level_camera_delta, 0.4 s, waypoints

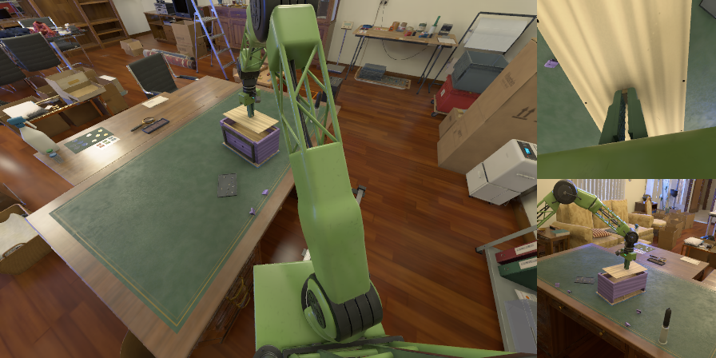R -96 541 898, -1 100 -4, -67 -3 -74, 7. Base. Head -5 50. Camera 737, 0 77 64, 100 0 0

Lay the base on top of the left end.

R493525485498500501494 B500500500
